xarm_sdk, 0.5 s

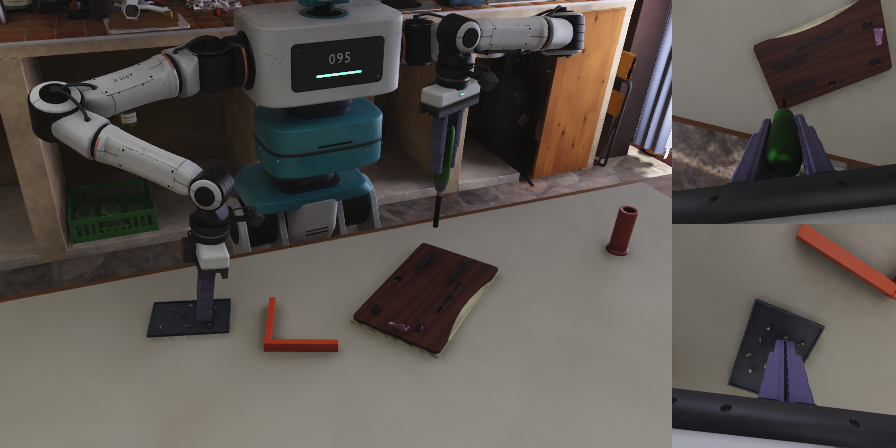R 341 -360 21, -1 -14 -99, 100 -8 0, 2. L 329 149 229, 0 0 -100, 34 -94 0, 32. Base. Camera 1269 -531 774, -77 37 -52, 42 91 2
right.set_servo_cartesian([341.3, -360.1, 20.5, -180.0, 8.3, 85.6])
right.set_gripper_position(11)
left.set_servo_cartesian([328.9, 148.6, 228.8, 179.8, 0.0, 20.0])
left.set_gripper_position(215)
base.move(0.0, 0.0, 0.0)

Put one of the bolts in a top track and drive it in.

right.set_servo_cartesian([342.3, -316.8, 52.2, -176.3, 2.7, 88.8])
right.set_gripper_position(0)
left.set_servo_cartesian([328.8, 148.5, 230.0, 179.8, -0.1, 20.0])
left.set_gripper_position(2)
base.move(0.0, 0.1, 0.0)
